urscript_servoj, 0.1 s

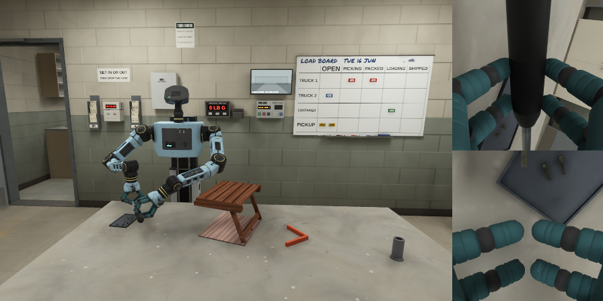R joints 37 38 -50 105 52 -100 109, 444 -179 60, 0 0 -100, 50 -87 0, 5, tips 19 -10 109, 19 11 109, -19 10 109, -19 -10 109. L joints 56 16 -75 66 80 -29 154, 607 -79 84, 40 -71 -58, 29 -50 82, 22, tips 19 19 130, 19 -19 130, -19 -19 130, -19 19 130. Torso joints 690. Base. Camera 1825 425 625, -98 -6 -18, -6 100 0
servoj([0.6499, 0.6716, -0.8720, 1.8298, 0.9102, -1.7381, 1.8959]) # right
rq_move(244) # right
set_thumb([0.019, -0.010, 0.109]) # right
set_index([0.019, 0.011, 0.109]) # right
set_middle([-0.019, 0.010, 0.109]) # right
set_ring([-0.019, -0.010, 0.109]) # right
servoj([0.9810, 0.2780, -1.3056, 1.1535, 1.3917, -0.5003, 2.6926]) # left
rq_move(206) # left
set_thumb([0.019, 0.019, 0.130]) # left
set_index([0.019, -0.019, 0.130]) # left
set_middle([-0.019, -0.019, 0.130]) # left
set_ring([-0.019, 0.019, 0.130]) # left
set_torso([0.690])
set_base([0.000, 0.000, 0.0000])

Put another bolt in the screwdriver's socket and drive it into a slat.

servoj([0.6319, 0.6974, -0.8633, 1.8603, 0.9186, -1.7386, 1.9003]) # right
rq_move(246) # right
set_index([0.019, 0.010, 0.110]) # right
set_middle([-0.019, 0.009, 0.109]) # right
servoj([0.9895, 0.2748, -1.2891, 1.1309, 1.4240, -0.5156, 2.6540]) # left
rq_move(239) # left
set_thumb([0.018, -0.003, 0.121]) # left
set_index([0.018, 0.017, 0.108]) # left
set_middle([-0.020, 0.018, 0.107]) # left
set_ring([-0.020, -0.016, 0.110]) # left
